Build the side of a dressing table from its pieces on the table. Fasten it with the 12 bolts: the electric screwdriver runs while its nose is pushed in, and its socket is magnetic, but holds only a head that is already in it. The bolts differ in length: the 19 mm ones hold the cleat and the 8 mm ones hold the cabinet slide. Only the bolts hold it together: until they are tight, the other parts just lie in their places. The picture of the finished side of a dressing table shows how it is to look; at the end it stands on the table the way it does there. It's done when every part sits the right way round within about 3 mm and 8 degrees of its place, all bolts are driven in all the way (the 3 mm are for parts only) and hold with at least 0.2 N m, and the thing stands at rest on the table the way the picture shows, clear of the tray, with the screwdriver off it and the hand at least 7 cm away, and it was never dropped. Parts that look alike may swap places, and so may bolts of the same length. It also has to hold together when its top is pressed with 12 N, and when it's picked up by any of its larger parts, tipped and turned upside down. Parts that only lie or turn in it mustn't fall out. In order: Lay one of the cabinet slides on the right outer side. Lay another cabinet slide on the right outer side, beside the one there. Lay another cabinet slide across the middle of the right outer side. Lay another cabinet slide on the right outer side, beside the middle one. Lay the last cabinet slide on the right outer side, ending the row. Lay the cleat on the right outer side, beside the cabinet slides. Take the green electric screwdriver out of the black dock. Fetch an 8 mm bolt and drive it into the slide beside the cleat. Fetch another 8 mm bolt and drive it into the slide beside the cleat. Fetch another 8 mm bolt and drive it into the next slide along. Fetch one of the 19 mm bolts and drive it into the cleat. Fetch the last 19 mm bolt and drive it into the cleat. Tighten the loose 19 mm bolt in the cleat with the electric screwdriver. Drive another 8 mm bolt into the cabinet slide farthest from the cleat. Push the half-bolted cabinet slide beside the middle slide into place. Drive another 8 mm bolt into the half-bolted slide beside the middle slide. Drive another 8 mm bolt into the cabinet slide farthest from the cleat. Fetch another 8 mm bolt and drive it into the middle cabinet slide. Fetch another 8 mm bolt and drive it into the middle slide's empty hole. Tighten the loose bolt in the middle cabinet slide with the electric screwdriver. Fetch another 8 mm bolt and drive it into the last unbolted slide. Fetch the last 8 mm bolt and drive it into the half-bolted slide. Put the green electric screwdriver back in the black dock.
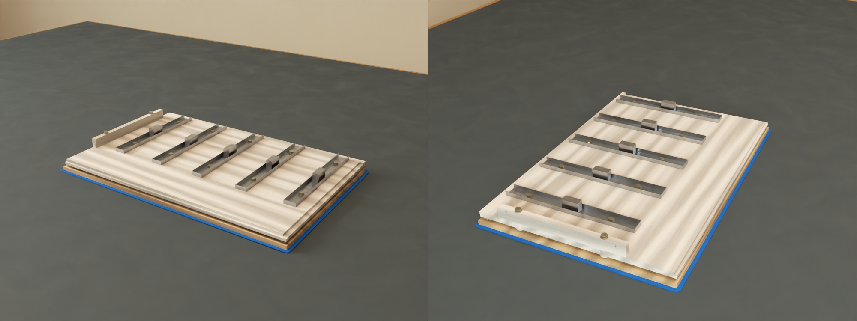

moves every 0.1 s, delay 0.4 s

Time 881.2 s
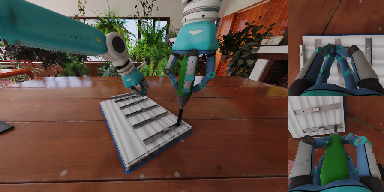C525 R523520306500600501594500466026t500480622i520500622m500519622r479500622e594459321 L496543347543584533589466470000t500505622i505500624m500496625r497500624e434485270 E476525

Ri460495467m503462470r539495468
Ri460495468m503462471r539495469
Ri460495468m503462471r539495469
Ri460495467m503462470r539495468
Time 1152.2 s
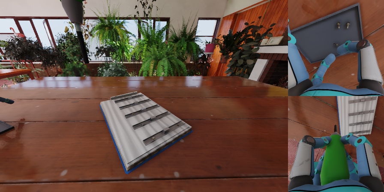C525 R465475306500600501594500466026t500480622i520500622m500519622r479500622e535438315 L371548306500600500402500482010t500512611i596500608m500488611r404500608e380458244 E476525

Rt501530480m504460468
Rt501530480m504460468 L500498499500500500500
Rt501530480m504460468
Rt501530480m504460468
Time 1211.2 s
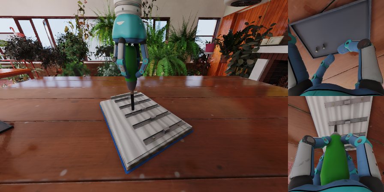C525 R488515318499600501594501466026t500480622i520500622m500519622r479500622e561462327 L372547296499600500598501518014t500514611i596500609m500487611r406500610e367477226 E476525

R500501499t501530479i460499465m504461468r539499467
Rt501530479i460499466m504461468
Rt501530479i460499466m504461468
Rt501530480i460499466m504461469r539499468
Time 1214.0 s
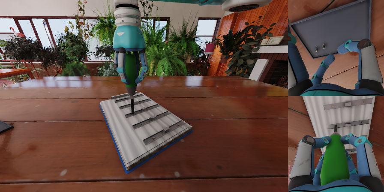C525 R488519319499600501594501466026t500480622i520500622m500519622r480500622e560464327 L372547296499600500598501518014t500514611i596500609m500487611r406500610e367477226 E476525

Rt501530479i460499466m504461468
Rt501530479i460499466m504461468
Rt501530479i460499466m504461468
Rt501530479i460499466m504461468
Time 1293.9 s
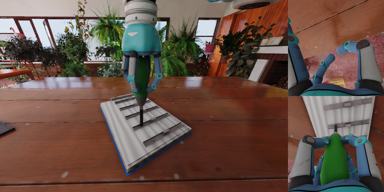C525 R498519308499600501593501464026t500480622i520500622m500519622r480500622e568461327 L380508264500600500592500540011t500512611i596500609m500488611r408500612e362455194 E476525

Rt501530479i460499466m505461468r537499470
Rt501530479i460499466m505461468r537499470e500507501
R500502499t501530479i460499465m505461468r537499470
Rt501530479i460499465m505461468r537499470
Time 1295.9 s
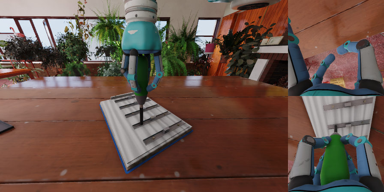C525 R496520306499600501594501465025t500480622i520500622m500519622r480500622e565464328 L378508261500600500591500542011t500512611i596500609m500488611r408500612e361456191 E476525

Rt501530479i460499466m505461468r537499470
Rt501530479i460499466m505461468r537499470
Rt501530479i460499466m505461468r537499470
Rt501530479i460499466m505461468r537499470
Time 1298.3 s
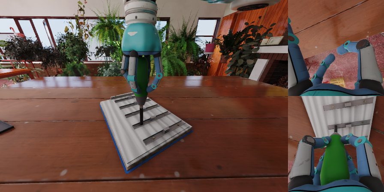C525 R496521306499600501594501465026t500480622i520500622m500519622r480500622e565464328 L378508261500600500591500542011t500512611i596500609m500488611r408500612e361456191 E476525

R501491499t501530479i460499466m505461468r537499470
R501488499t501530479i460499465m505461468r537499470
R505483501t501531479i460499465m505461468r537499470
R512482505t501530479i460499465m505461468r537499470
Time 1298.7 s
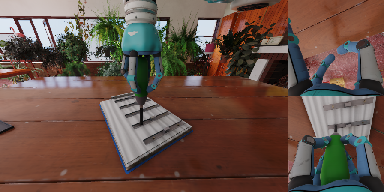C525 R496520306499600501594501465026t500480622i520500622m500519622r480500622e565464328 L378508261500600500591500542011t500512611i596500609m500488611r408500612e361456191 E476525

R519485509t501530479i460499466m505461468r537499470
R525492513t501530479i460499466m505461468r537499470
R529497514t501530479i460499465m505461468r537499470
R530499515t501530479i460499465m505461468r537499470
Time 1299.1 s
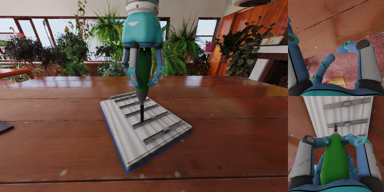C525 R497516306499600501594501465026t500480622i520500622m500519622r480500622e567462327 L378508261500600500591500542011t500512611i596500609m500488611r408500612e361456191 E476525

R526499513t501530479i460499466m505461468r537499471
R520498510t501530479i460499466m505461468r537499471
R513498506t501530479i460499465m505461468r537499470
R506498502t501530479i460499465m505461468r537499470
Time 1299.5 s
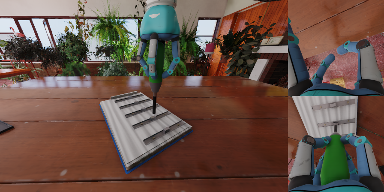C525 R507513312499600501594501465026t500480622i520500622m500519622r480500622e579460326 L378508261500600500591500542011t500512611i596500609m500488611r408500612e361456191 E476525

Rt501530479i460499465m505461468r537499470
Rt501530479i460499466m505461468r537499471
Rt501530479i460499466m505461468r537499471
Rt501530479i460499465m505461468r537499470
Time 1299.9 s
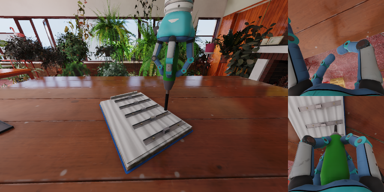C525 R516514317499600501594501465026t500480622i520500622m500519622r480500622e589460323 L378508261500600500591500542011t500512611i596500609m500488611r408500612e361456191 E476525

Rt501530479i460499465m505461468r537499471
Rt501530479i460499466m505461468r537499471
Rt501530479i460499466m505461468r537499471
R500497499500499500500t501530479i460499465m505461468r537499470
Rt501530479i460499465m505461468r537499471
Rt501530479i460499466m505461469r537499471
Rt501531479i460499466m505461468r537499471
Rt501530479i460499465m505461468r537499471
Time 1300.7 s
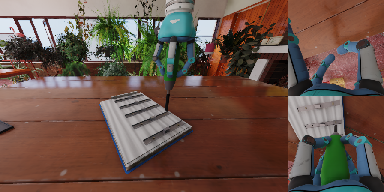C525 R516514317500600501594501465026t500480622i520500622m500519622r480500622e589460323 L378508261500600500591500542011t500512611i596500609m500488611r408500612e361456191 E476525

Rt501530479i460499465m505461468r537499471
Rt501530479i460499466m505461469r537499471
Rt501531479i460499466m505461468r537499471
Rt501531479i460499465m505461468r537499471
Rt501530479i460499465m505461468r537499471
Rt501530479i460499465m505461468r537499471
Rt501531479i460499466m505461468r537499471
Rt501531479i460499466m505461468r537499471
Rt501531479i460499465m505461468r537499471
Rt501530479i460499465m505461468r537499471
Rt501530479i460499465m505461468r537499471
Rt501531479i460499466m505461468r537499471
Rt501531479i460499466m505461468r537499471
Rt501531479i460499465m505461468r537499471
Rt501531479i460499465m505461468r537499471
R500500500t501531479i460499465m505461468r537499471
R499505502t501531479i460499466m505461468r537499471
R499508503t501531479i460499466m505461468r537499471
R499507502t501531479i460499465m505461468r537499471
R499504501t501531479i460499465m505461468r537499471
R500503499t501531479i460499465m505461468r537499471
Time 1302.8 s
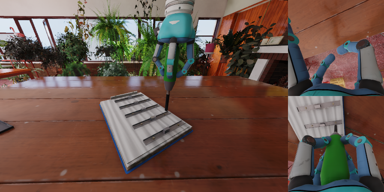C525 R516515318500600500594501466026t500480622i520500622m500519622r480500622e589461323 L378508261500600500591500542011t500512611i596500609m500488611r408500612e361456191 E476525

R500502499t501531479i460499466m505461468r537499471
Rt501531479i460499466m505461468r537499471
Rt501530479i460499466m505461468r537499471
Rt501530479i460499465m505461468r537499471
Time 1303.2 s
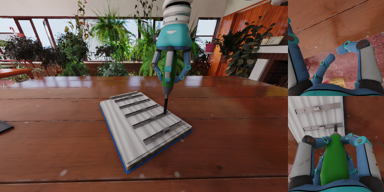C525 R516519319500600500594501466026t500480622i520500622m500519622r480500622e588463323 L378508261500600500591500542011t500512611i596500609m500488611r408500612e361456191 E476525

Rt501530479i460499465m505461468r537499471
Rt501531479i460499466m505461468r537499471
Rt501531479i460499466m505461468r537499471
Rt501530479i460499466m505461468r537499471
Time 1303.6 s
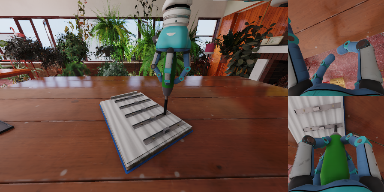C525 R516519319500600500594500466026t500480622i520500622m500519622r480500622e588463324 L378508261500600500591500542011t500512611i596500609m500488611r408500612e361456191 E476525

R501499499t501530479i460499465m505461468r537499471
R501500499t501531479i460499465m505461468r537499471
R500501499t501531479i460499466m505461468r537499471
Rt501531479i460499466m505461468r537499471
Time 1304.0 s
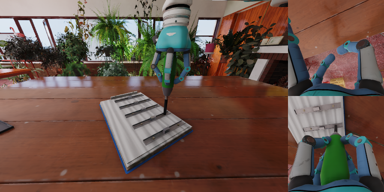C525 R516519319500600500594500466026t500480622i520500622m500519622r480500622e588463324 L378508261500600500591500542011t500512611i596500609m500488611r408500612e361456191 E476525

Rt501530479i460499466m505461468r537499471
Rt501530479i460499466m505461468r537499471
Rt501530479i460499466m505461468r537499471
Rt501531479i460499466m505461468r537499471
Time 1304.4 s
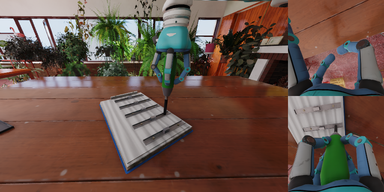C525 R516520318500600501594501466026t500480622i520500622m500519622r480500622e588464324 L378508261500600500591500542011t500512611i596500609m500488611r408500612e361456191 E476525

Rt501531479i460499466m505461468r537499471
R501501500t501530479i460499466m505461468r537499471
Rt501530479i460499466m505461468r537499471
Rt501531478i460499465m505461468r537499471
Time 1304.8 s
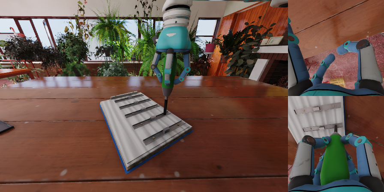C525 R516520318500600501594501466026t500480622i520500622m500519622r480500622e588464324 L378508261500600500591500542011t500512611i596500609m500488611r408500612e361456191 E476525

R500501499t501531479i460499465m505461468r537499471
R501502499t501530479i460499466m505461468r537499471
Rt501530479i460499467m505461468r537499471
Rt501530479i460499466m505461468r537499471
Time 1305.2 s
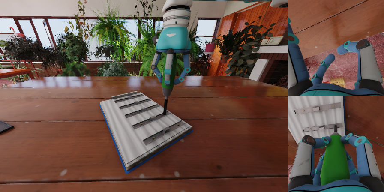C525 R516520319499600501594501466026t500480622i520500622m500519622r480500622e588464324 L378508261500600500591500542011t500512611i596500609m500488611r408500612e361456191 E476525

Rt501531479i460499466m505461468r537499471
R500501499t501531479i460499466m505461468r537499471
Rt501530479i460499466m505461468r537499471
Rt501530479i460499466m505461468r537499471
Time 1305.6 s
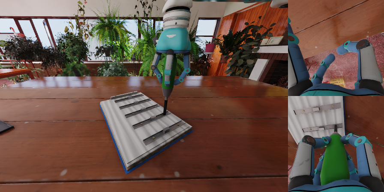C525 R516520319499600501594501466026t500480622i520500622m500519622r480500622e588464324 L378508261500600500591500542011t500512611i596500609m500488611r408500612e361456191 E476525

R501501499t501531479i460499466m505461468r537499471
R501502499500500500500t501531479i460499466m505461468r537499471
Rt501530479i461499467m505461468r537499471
Rt501530479i460499466m505461468r537499471
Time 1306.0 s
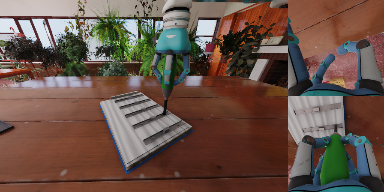C525 R516520319499600501594501466026t500480622i520500622m500519622r480500622e588464324 L378508261500600500591500542011t500512611i596500609m500488611r408500612e361456191 E476525

Rt501530479i460499466m505461468r537499471
Rt501531479i460499466m505461468r537499471
Rt501531478i460499466m505461468r537499471
Rt501530479i460499466m505461468r537499471
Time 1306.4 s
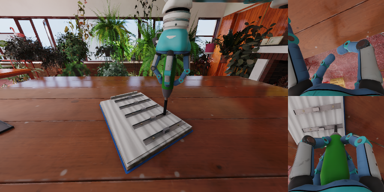C525 R516521319499600501594501466026t500480622i520500622m500519622r480500622e588464324 L378508261500600500591500542011t500512611i596500609m500488611r408500612e361456191 E476525

R501502499t501530479i460499466m505461468r537499471
Rt501530479i460499466m505461468r537499471
Rt501531478i460499466m505461468r537499471
Rt501531478i460499466m505461468r537499471
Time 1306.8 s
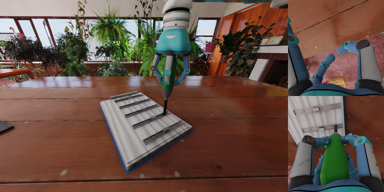C525 R516521319499600501594501466026t500480622i520500622m500519622r480500622e588464324 L378508261500600500591500542011t500512611i596500609m500488611r408500612e361456191 E476525

Rt501530479i460499466m505461468r537499471
Rt501530479i460499466m505461468r537499471
Rt501530479i460499466m505461468r537499471
Rt501531478i460499466m505461468r537499471
Rt501531478i460499466m505461468r537499471
Rt501530479i460499466m505461468r537499471
Rt501530479i460499466m505461468r537499471
Rt501530479i460499466m505461468r537499471
Rt501531478i460499466m505461468r537499471
Rt501531478i460499466m505461468r537499471
Rt501530479i460499466m505461468r537499471
Rt501530479i460499466m505461468r537499471
Rt501530479i460499466m505461468r537499472
Rt501531478i460499466m505461468r537499471
Rt501531478i460499466m505461468r537499471
Rt501530479i460499466m505461468r537499471
Rt501530479i460499466m505461468r537499471
Rt501530479i460499466m505461468r537499472
Rt501531478i460499466m505461468r537499471
Rt501531478i460499466m505461468r537499471
Rt501530479i460499466m505461468r537499472
Rt501530479i460499466m505461468r537499472
Rt501530479i460499466m505461468r537499472
Rt501531478i460499466m505461468r537499471
Rt501531479i460499466m505461468r537499472
Rt501530479i460499466m505461468r537499472
Rt501530479i460499466m505461468r537499472
Rt501530479i460499466m505461468r537499472
Rt501531479i460499466m505461468r537499472
Rt501531479i460499466m505461468r537499472
Rt501530479i460499466m505461468r537499472
Rt501530479i460499466m505461468r537499472
Rt501531479i460499466m505461468r537499472
Rt501531479i460499466m505461468r537499472
Rt501530479i460499466m505461468r537499472
Rt501530479i460499466m505461468r537499472
Rt501531479i460499466m505461468r537499472
Rt501531479i460499466m505461468r537499472
Rt501530479i460499466m505461468r537499472
Rt501530479i460499466m505461468r537499472
Rt501531479i460499466m505461468r537499472
Rt501531479i460499466m505461468r537499472
Rt501530479i460499466m505461468r537499472
Rt501530479i460499466m505461468r537499472
R500499499t501531479i460499466m505461468r537499472 L500494501
R500496499t501531478i460499466m505461468r537499472 L499486505
R501493499t501531478i460499466m505461468r537499472 L497478508
R501491499t501530479i460499466m505461468r537499472 L496473510
R500484499t501530479i459499465m505461468r537499472 L496473509
R500477499t501531479i459499465m505461468r537499472 L497479506
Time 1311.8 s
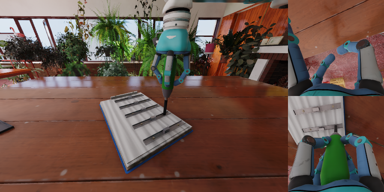C525 R516520319499600501594501466026t500480622i520500622m500519622r480500622e588464324 L378508261500600500591500542011t500512611i596500609m500488611r408500612e361456191 E476525

R500471499t501531478i460499465m505461468r537499471 L499487504
R500464499t501531478i460499465m505461468r537499471
R500462499t501531478i460499465m505461468r537499471 L500498499
R500464499t501531478i460499465m505461468r537499471
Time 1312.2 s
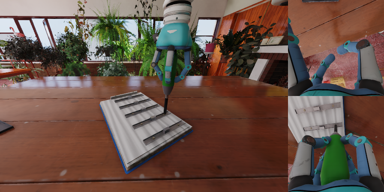C525 R516517318499600501594501466026t500480622i520500622m500519622r480500622e588462323 L376497265500600500591500542011t500512611i596500609m500488611r408500612e362454195 E476525

R500470500t501531478i460499465m505461468r537499471
R501479499t501531478i460499465m505461468r537499471
R501486499t501531478i460499465m505461468r537499471
Rt501531478i460499465m505461468r537499471
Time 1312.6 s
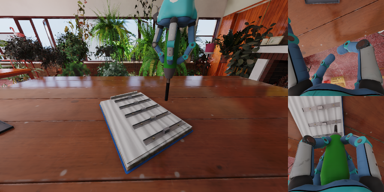C525 R516503318499600501594501466026t500480622i520500622m500519622r480500622e588456322 L376495266500600500591500542011t500512611i596500609m500488611r408500612e362454197 E476525

Rt501531478i460499465m505461468r537499471
Rt501531478i460499465m505461468r537499471
Rt501531478i460499465m505461468r537499471
R500497499t501531478i460499465m505461468r537499471
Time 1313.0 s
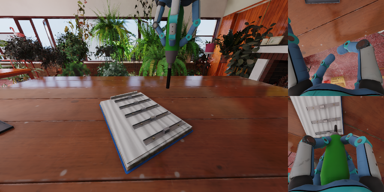C525 R516494318499600501594501466026t500480622i520500622m500519622r480500622e588452321 L376495266500600500591500542011t500512611i596500609m500488611r408500612e362454197 E476525

Rt501531478i460499465m505461468r537499471
Rt501531478i460499465m505461468r537499471
Rt501531478i460499465m505461468r537499471
Rt501531478i460499465m505461468r537499471
Rt501531478i460499465m505461468r537499471
Rt501531478i460499465m505461468r537499471
Rt501531478i460499465m505461468r537499471
Rt501531478i460499465m505461468r537499471
Rt501531478i460499465m505461468r537499471
Rt501531478i460499465m505461468r537499471
Rt501531478i460499465m505461468r537499471
Rt501531478i460499465m505461468r537499471
Rt501531478i460499465m505461468r537499471
Rt501531478i460499465m505461468r537499471
Rt501531478i460499465m505461468r537499471
Rt501531478i460499465m505461468r537499471
Rt501531478i460499465m505461468r537499471
Rt501531478i460499465m505461468r537499471
Rt501531479i460499466m505461468r537499472
Rt501531479i460499466m505461468r537499472
Rt501531479i459499465m505461468r537499472
Rt501531479i459499465m505461468r537499472
Rt501531478i460499465m505461468r537499471
Rt501531479i460499466m505461468r537499472
Rt501531479i460499466m505461468r537499472
Rt501531479i459499465m505461468r537499472
Rt501531479i459499465m505461468r537499472
Rt501531478i460499465m505461468r537499471
Rt501531479i460499466m505461468r537499472
Rt501531479i460499466m505461468r537499472
Rt501531479i459499465m505461468r537499472
Rt501531479i459499465m505461468r537499472
Rt501531478i460499465m505461468r537499471
Rt501531479i460499466m505461468r537499472
Rt501531479i460499466m505461468r537499472
Rt501531479i459499465m505461468r537499472
Rt501531479i459499465m505461468r537499472
Rt501531478i460499465m505461468r537499471
Rt501531478i460499465m505461468r537499471
Rt501531479i460499466m505461468r537499472
Rt501531479i460499466m505461468r537499472
Rt501531479i459499465m505461468r537499472
Rt501531479i459499465m505461468r537499472
Rt501531478i460499465m505461468r537499471
Rt501531478i460499465m505461468r537499471
Rt501531479i460499466m505461468r537499472
Rt501531479i460499466m505461468r537499472
Rt501531479i460499465m505461468r537499472
Rt501531479i459499465m505461468r537499472
Rt501531478i460499465m505461468r537499471
Rt501531478i460499465m505461468r537499471
Rt501531479i460499466m505461468r537499472
Rt501531479i460499466m505461468r537499472
Rt501531478i460499465m505461468r537499471
Rt501531479i459499465m505461468r537499472
Rt501531478i460499465m505461468r537499471
Rt501531479i460499466m505461468r537499472
Rt501531479i460499466m505461468r537499472
Rt501531478i460499465m505461468r537499471
Rt501531479i459499465m505461468r537499472
Rt501531478i460499465m505461468r537499471
Rt501531479i460499466m505461468r537499472
Rt501531479i460499466m505461468r537499472
Rt501531478i460499465m505461468r537499471
Rt501531479i459499465m505461468r537499472
Rt501531478i460499465m505461468r537499471
Rt501531479i460499466m505461468r537499472
Rt501531479i460499466m505461468r537499472
Rt501531478i460499465m505461468r537499471
Rt501531479i459499465m505461468r537499472
Rt501531478i460499465m505461468r537499471
Rt501531479i460499466m505461468r537499472
Rt501531479i460499466m505461468r537499472
Rt501531478i460499465m505461468r537499471
Rt501531479i459499465m505461468r537499472
Rt501531478i460499465m505461468r537499471
Rt501531479i460499466m505461468r537499472
Rt501531479i460499466m505461468r537499472
Rt501531478i460499465m505461468r537499471
Rt501531479i459499465m505461468r537499472
Rt501531478i460499465m505461468r537499471
Rt501531479i460499466m505461468r537499472
Rt501531479i460499466m505461468r537499472
Rt501531478i460499465m505461468r537499471
Rt501531479i459499465m505461468r537499472
Rt501531478i460499465m505461468r537499471
Rt501531479i460499466m505461468r537499472
Rt501531479i460499466m505461468r537499472
Rt501531478i460499465m505461468r537499471
Rt501531479i459499465m505461468r537499472
Rt501531478i460499465m505461468r537499471
Rt501531479i460499466m505461468r537499472
Rt501531479i460499466m505461468r537499472
Rt501531478i460499465m505461468r537499471
Rt501531478i459499465m505461468r537499471
Rt501531478i460499465m505461468r537499471 B498500500
Rt501531479i460499466m505461468r537499472 B489500500
Rt501531479i460499466m505461468r537499472 B477500500
Rt501531478i460499465m505461468r537499471 B472500499
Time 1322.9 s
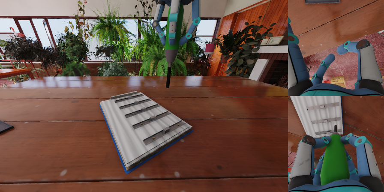C525 R516494318500600501594501466026t500480622i520500622m500519622r480500622e587452322 L376495266500600500591500542011t500512611i596500609m500488611r408500612e362454197 E476525

R502497496t501531478i459499465m505461468r537499471 L502497498501501501500 B478500498
R501499501t501531478i460499465m505461468r537499471 B490500497
R502500504499501500500t501531479i460499466m505461468r537499472 L500501508499501500500 B497500489
R508498501500503500500t501531479i460499466m505461468r537499472 L504499511499502500500 B499500477
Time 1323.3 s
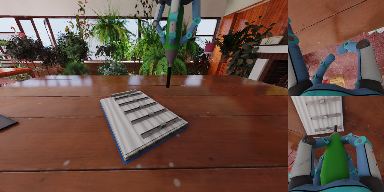C526 R515491317500600501594501466026t500480622i520500622m500519622r480500622e586449321 L375491265500600499591500542011t500512611i596500609m500488611r408500612e360451197 E476525

R516496495501504500500t501531478i460499465m505461468r537499471 L510497514500504500500 B499500465
R520497495500504500500t501531479i459499465m505461468r537499472 L513498519501505500500 B500498454
R520498498499505500500t501531478i459499465m505461468r537499471 L513499523500505500500 B501497443
R520498499500505500500t501531479i460499466m505461468r537499472 L514499523500505500500 B501496434
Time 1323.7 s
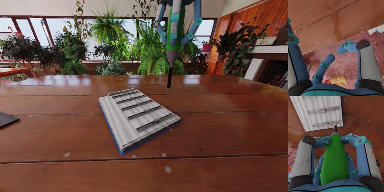C526 R520497323500600500594501465026t500480622i520500622m500519622r480500622e591454326 L380497271500600499591500541011t500512611i596500609m500488611r408500612e366456199 E476525

R519497497500504500500t501531479i460499466m505461468r537499472 L514498518500504500500 B501494430
R515497498500503500500t501531479i459499465m505461468r537499472 L511498512 B500491431
R510498500t501531479i459499465m505461468r537499472 L508499507501501500500 B500488432
R506498501t501531479i459499465m505461468r537499472 L506499502 B500486435
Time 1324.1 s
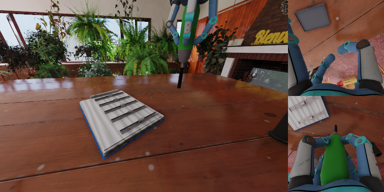C525 R528489317500600501588501453026t500480622i520500622m500519622r480500622e596447316 L382489285500600499596500528011t500512611i596500609m500488611r408500612e360450212 E476525

R502497502500499500500t501531478i460499465m505461468r537499472 L503498498 B499483441
R498497503500498500500t501531478i460499465m505461468r537499472 L500498493500498500500 B498480450
R494497503500497500500t501531479i459499465m505461468r537499472 L498498489500497500500e498495489 B498478458
R492497504500497500500t501531479i459499465m505461468r537499472 L497498487500497500500 B499476466
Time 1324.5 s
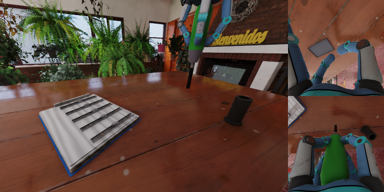C524 R537495319500600501588501452025t500480622i520500622m500519622r480500622e605453316 L390496289500600500596500527011t500512611i596500609m500488611r408500612e367457219 E476525

R490497504500497500500t501531479i459499465m505461468r537499472 L496498485500496500500 B500475477
R487498504501496500500t501531479i460499465m505461468r537499472 L493499481500495500500
R484497502501495500500t501531478i460499465m505461468r537499472 L491499478500495500500
R488496500500496500500t501531479i459499465m505461468r537499472 L494498482500496500500
